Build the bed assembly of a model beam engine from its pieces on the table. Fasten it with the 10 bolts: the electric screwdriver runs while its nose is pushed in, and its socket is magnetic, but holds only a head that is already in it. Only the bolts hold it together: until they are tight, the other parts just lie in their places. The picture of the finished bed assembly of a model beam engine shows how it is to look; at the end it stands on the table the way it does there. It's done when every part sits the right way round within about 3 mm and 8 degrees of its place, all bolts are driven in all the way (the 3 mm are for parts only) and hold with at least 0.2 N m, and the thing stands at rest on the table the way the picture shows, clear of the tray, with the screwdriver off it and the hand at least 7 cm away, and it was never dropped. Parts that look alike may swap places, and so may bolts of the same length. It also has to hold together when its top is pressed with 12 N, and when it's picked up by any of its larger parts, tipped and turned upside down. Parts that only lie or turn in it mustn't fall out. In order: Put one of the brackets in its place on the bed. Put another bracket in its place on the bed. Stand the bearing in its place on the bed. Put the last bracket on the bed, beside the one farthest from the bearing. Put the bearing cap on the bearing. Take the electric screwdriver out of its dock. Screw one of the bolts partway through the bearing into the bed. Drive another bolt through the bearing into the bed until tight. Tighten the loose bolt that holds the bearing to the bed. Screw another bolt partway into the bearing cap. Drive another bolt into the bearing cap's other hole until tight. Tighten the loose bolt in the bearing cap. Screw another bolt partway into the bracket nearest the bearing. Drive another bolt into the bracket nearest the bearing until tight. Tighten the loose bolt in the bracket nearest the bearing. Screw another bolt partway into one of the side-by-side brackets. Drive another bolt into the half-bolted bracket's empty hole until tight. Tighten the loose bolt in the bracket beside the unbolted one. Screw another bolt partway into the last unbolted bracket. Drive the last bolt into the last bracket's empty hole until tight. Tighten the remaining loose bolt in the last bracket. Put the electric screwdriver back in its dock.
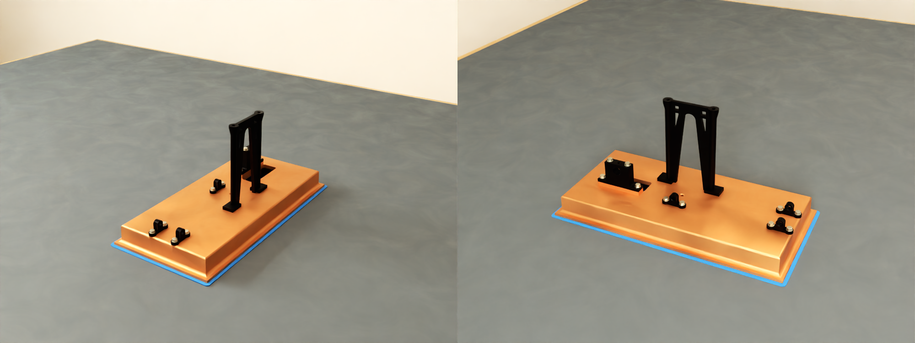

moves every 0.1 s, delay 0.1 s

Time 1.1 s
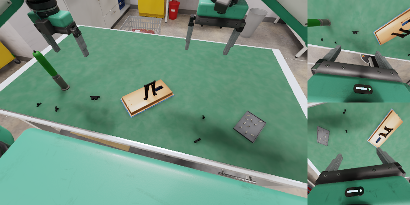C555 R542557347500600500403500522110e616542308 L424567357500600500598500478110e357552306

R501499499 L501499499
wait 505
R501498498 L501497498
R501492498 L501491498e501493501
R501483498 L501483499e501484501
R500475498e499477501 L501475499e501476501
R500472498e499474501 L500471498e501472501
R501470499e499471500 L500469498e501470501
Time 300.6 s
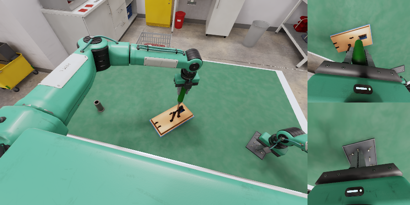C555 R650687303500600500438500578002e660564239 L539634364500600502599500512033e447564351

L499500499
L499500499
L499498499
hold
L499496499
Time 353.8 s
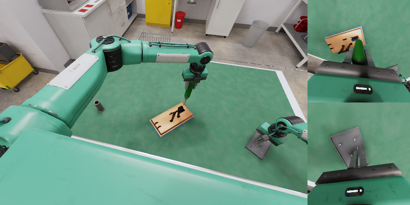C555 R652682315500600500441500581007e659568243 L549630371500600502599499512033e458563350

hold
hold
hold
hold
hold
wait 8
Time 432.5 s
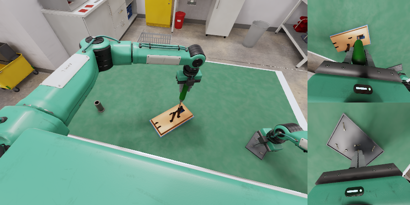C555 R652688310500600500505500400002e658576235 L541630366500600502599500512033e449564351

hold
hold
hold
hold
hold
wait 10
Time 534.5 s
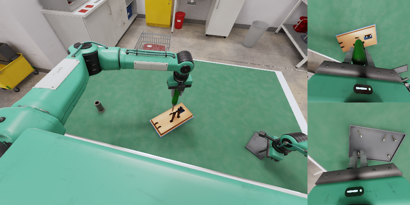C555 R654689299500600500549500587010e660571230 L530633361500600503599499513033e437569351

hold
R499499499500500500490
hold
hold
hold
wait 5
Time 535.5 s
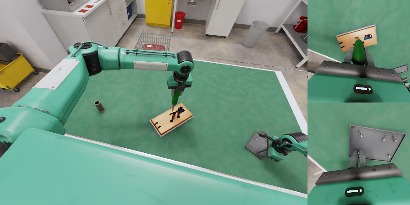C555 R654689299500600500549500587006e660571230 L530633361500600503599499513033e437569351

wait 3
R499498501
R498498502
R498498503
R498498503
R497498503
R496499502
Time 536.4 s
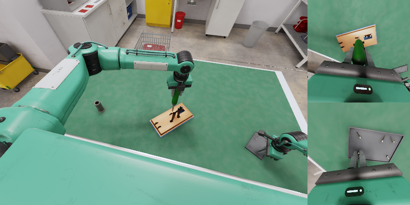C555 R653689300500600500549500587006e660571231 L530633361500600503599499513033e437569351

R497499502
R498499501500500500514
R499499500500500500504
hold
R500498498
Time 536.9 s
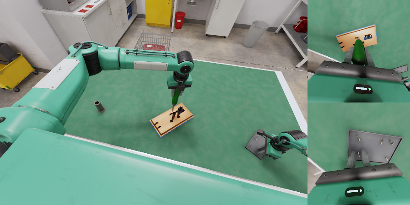C555 R653689301500600500549500587012e660572231 L530633361500600503599499513033e437569351

R501498497
R503498496
R503498496
R502498497
R500499498
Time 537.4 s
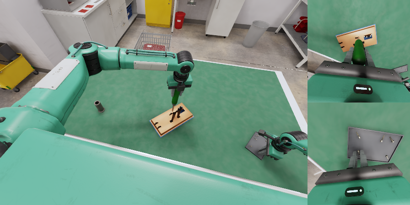C555 R654688300500600500549500587010e660571230 L530633361500600503599499513033e437569351

R500499498
hold
hold
hold
hold
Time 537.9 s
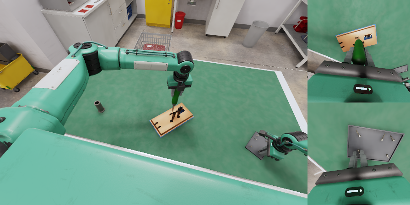C555 R654689300500600500549500587010e660571230 L530633361500600503599499513033e437569351

hold
hold
hold
hold
hold
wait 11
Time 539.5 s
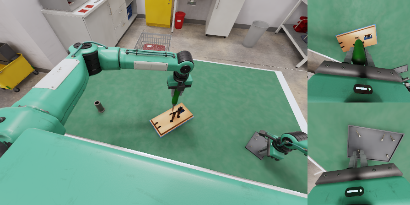C555 R654689300500600500549500587010e660571230 L530633361500600503599499513033e437569351

hold
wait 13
R499499500
R499500500
R500501500500500499490
R500500500
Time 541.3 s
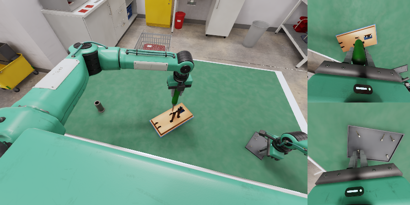C555 R654689300500600500549500587010e660571230 L530633361500600503599499513033e437569351

hold
hold
hold
hold
hold
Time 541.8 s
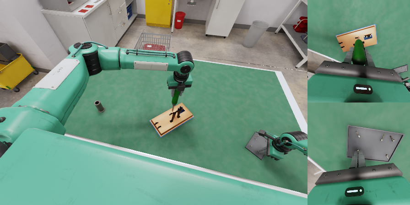C555 R655689300501600500549500587001e660571231 L530633361500600503599499513033e437569351

hold
hold
hold
hold
hold
hold
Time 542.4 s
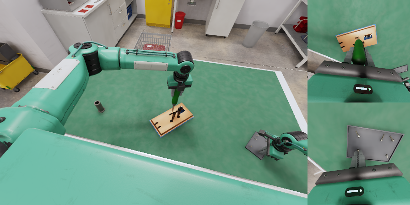C555 R655689300501600500549500587002e660571231 L530633361500600503599499513033e437569351

hold
hold
hold
hold
hold
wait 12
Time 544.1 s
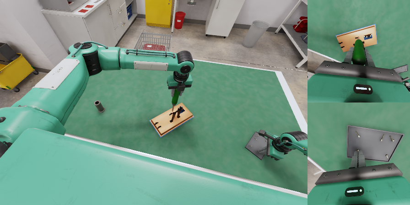C555 R655689300501600500549500587002e660571231 L530633361500600503599499513033e437569351

hold
hold
hold
hold
hold
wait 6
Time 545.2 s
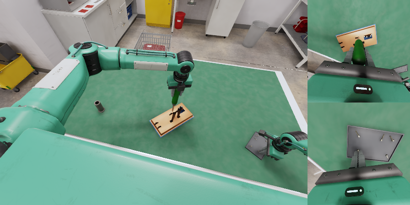C555 R655689300501600500549500587002e660571231 L530633361500600503599499513033e437569351

hold
hold
hold
hold
hold
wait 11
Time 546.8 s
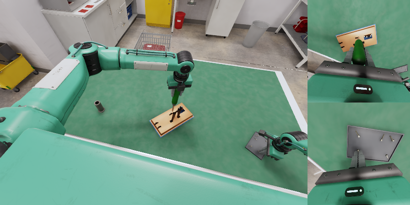C555 R655689300501600500549500587002e660571231 L530633361500600503599499513033e437569351

hold
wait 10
L499498498
L500499497
L500500497
L500501498
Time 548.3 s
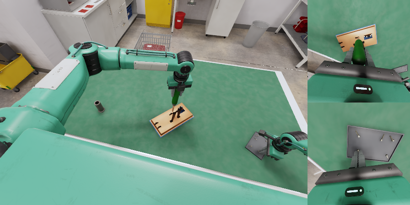C555 R655689300501600500549500587002e660571231 L530634361500600503599499513033e438569351

L500501498
L500502498
L499501499
hold
L498499500
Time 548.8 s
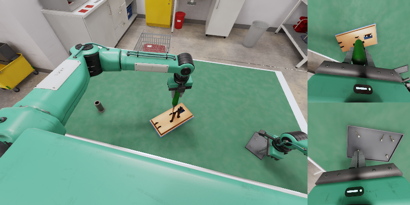C555 R655689300501600500549500587002e660571231 L531635360500600503599499513033e438570351

L498500499
hold
L499500499
hold
L499499499
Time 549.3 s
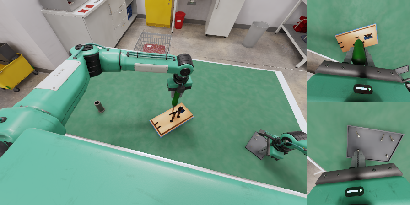C555 R655689300501600500549500587002e660571231 L530636360500600503599499513033e438570350

L499499499
hold
L499500499
hold
L499500499
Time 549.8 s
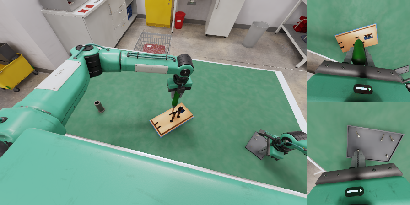C555 R655689300501600500549500587002e660571231 L530637360500600503599499513033e438571350

L499499500
L499499500
L499499500
hold
L499499499
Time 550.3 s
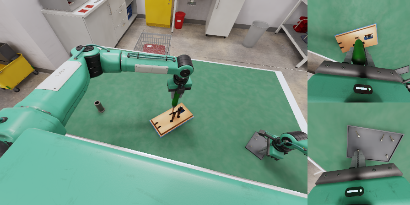C555 R655689300501600500549500587002e660571231 L530638360500600503599499513033e438571350

L499499499
L498500499
hold
L499499499
R499499499 L499498499
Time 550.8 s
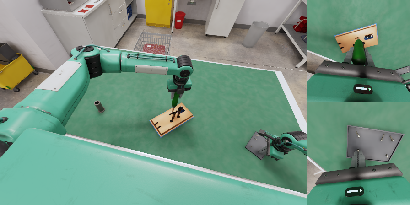C555 R655689300501600500549500587002e660571231 L530638360500600503599499513033e438571350

hold
hold
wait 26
L499498498
L500498498
L500498498
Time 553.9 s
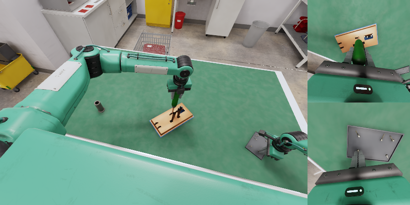C555 R655689300501600500549500587002e660571230 L530638360500600503599499513033e438571350

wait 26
L499499499
L499500499
L498501499
L498502499
L498503499
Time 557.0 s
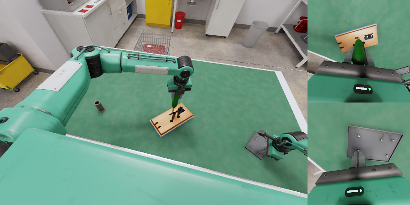C555 R655689300501600500549499587002e660571231 L530638360500600503599500513033e438572350

L499503499
hold
hold
hold
hold
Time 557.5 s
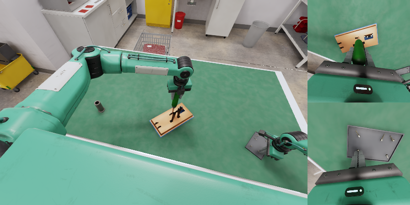C555 R655689300501600500549500587002e660571231 L531639360500600503599500513033e438572350

L499502499
hold
L499503499
hold
hold
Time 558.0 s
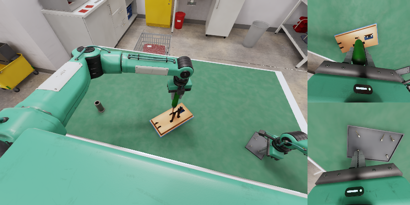C555 R655689300501600500549500587002e660571231 L531639360500600503599500513033e438572350

hold
hold
hold
hold
L499503498
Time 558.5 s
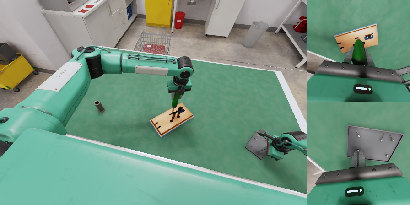C555 R655689300501600500549500587002e660571231 L531639360500600503599500513033e438572350

hold
hold
L498501499
L498500499
L498499499
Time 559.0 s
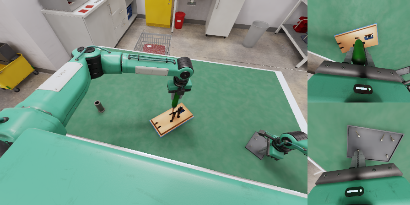C555 R655689300501600500549500587002e660571231 L530639360500600503599500513033e438572350

L499499499
hold
hold
hold
hold
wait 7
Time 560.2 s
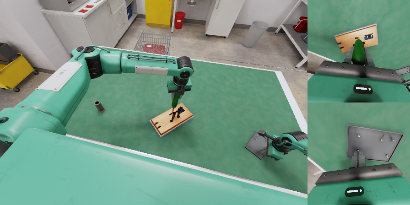C555 R655689300501600500549500587002e660571231 L530639360500600503599500513033e438572350

hold
hold
hold
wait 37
R499495500 L499499499
R497484500 L499497499
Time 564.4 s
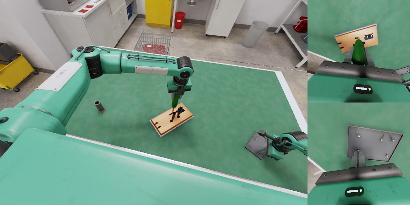C555 R655688300501600500549500587002e660571230 L530639360500600503599500513033e438572350

R490474502501500501500 L499494499
R473472506502500503500 L499490500
R457474511502499505500 L499486500
R447481512503499506500 L498485500
R443485514504499508500 L498484499
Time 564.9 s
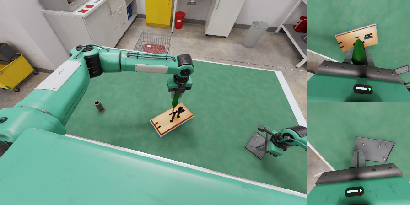C555 R639676304495600503548499588002e661568228 L530635360500600503599499513033e438570350

R443487514504499509500 L498481499
R445487514504499509500 L497478499498501499500
R446487514505499509500e498505515 L493473503495504494500
R446487514505498510500 L488470506492506490500
R445487515505498510500 L483471506490507487500
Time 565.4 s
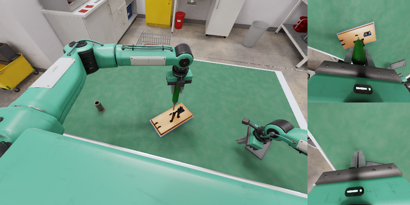C555 R611670311479597511546500589002e660570233 L528624361507600496599493508033e431567351

R443488514505499510500 L481474503490508485500e463502495
R443489514506499510500 L480477501491509483500
R445489513506499510500 L480480498492509482500
R446488514506499510500e493511522 L480484494493509481500
R446486514505499510500 L481487489495508480500
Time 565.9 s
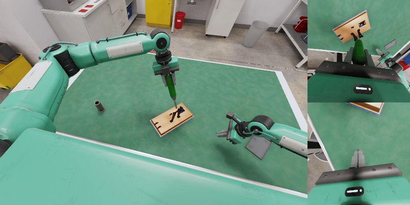C555 R583665319462590519544500590002e657577242 L519613361535591478593463496033e411571345

R445486514505499509500 L482491482498507480500
R444487512504499509500 L484496477499506481500
R445487512504499508500 L488501475500505483500
R448487513504499507500e485516530 L491506477501505486500
R453485513503499505500 L495510479502503489500
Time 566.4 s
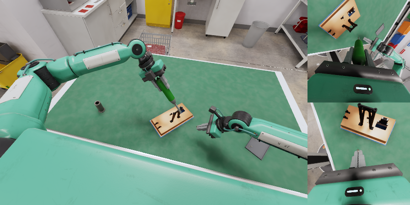C555 R558659325449583524543500590002e653584252 L513612352557577472578438488033e395579337

R462484512502499504500 L497511482502502492500
R474483509 L498510485501502494500
R485486505501500501500 L499507489
R494491502 L499503494500500498500
L500500497500500499500
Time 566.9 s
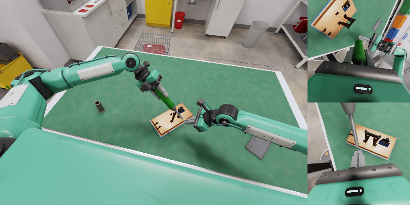C555 R543652330445580525542500591002e647588263 L512618344565571472570430484033e388586330

hold
hold
hold
L499498499
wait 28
R499499499
R498499499
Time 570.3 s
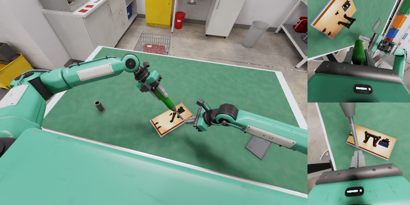C555 R543652330445580525542500591002e647588264 L511618344565571472570430484033e388586330

R497499500
R496498501
R496496501
R497496501
R497498500
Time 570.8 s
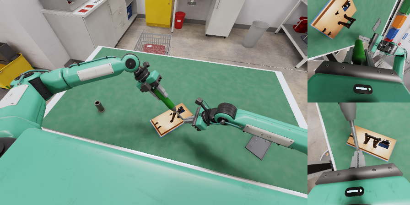C555 R541651331445580525542500591002e646588265 L511618344565571472570430484033e388586330

R498499500
R498499500
hold
hold
R498499500
hold
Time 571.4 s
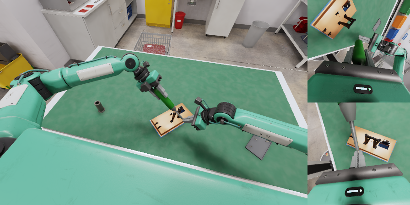C555 R541651331445580525542500591002e646588266 L511618345565571472570430484033e388586330

R498498499
R498498499
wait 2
R498498499
R497497500
R497496500
R496495500
R496495500
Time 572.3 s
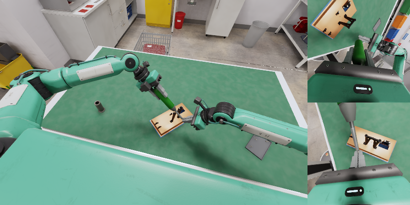C555 R540651331446580525542500591002e646588266 L511617345565571472570430484033e388585330

R495495499
R496495500
R498496500
R498496501
R498497501
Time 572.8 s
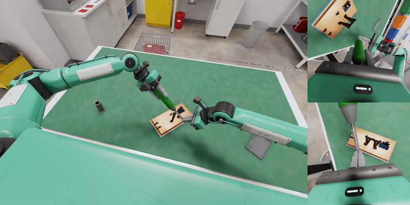C555 R540650331446580525542500591002e645588267 L511617345565571472570430484033e388585330

R498498501
R499499500
R500499499
R500499498
hold
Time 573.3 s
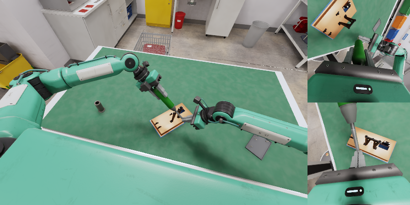C555 R540650332446580525542500591002e645589266 L511617345565571473570430484033e388585330

hold
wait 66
R499499499501500500514
R499499499501500500513
hold
L500498499
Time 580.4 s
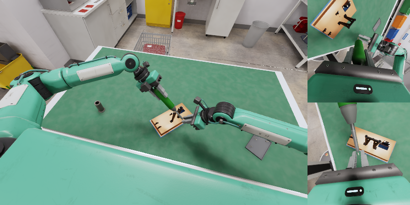C555 R540650332446580526542499591015e645589266 L511618344565571472570430484033e388586330

hold
R506495496 L496492502
R516490492499501500500 L491484505500499501500
R530490489495508501500e516483479 L493476515499498507500e507480512
R543495488489518502500 L500474525499497514500
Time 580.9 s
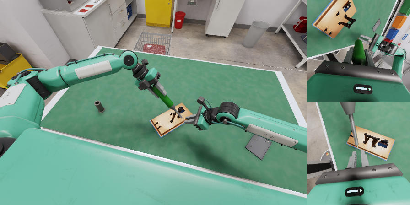C555 R546648329446580526546502589015e650585261 L509613347562573472573433485033e388582331

R547502492486525502500 L511483530500495520500
R545507494484528502500 L518498528502493525500
R542509495484529502500 L523510520504490527500
R540509495484530502503 L525516511507488526500
R537508496485530502500 L526523501510486524500
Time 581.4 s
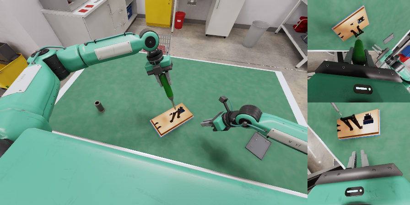C555 R569651326456586527581525553017e656580246 L517613360529594482595470496033e411570346

R534509497486530502496e505494489 L525529495512486522500
R531509498487530502500 L519534493511488518500e550496509
R530508499487530502500 L512534495509490513500
R530507498487531502500 L505528496506494508500
R529506496487530502500 L501521497503498503500
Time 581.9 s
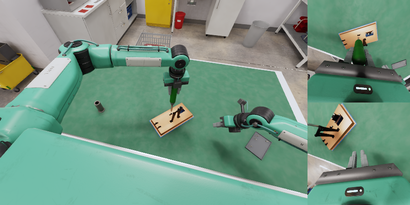C555 R586656326467591526593535495013e657577241 L526630358501600502599499512033e432568350

R528506496488531502500 L499511498
R526508496488531502500
R526508496489531502500
R527506496489531501503
R527506496490532501500
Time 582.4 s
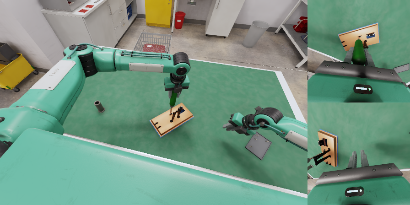C555 R599660324476594522577533445013e658576237 L526633358501600503599499512033e433570350

R526507496490532501496
R526507497491532501500e501498500
R526506498491532501500
R527506498492532501500
R527507497492532501500
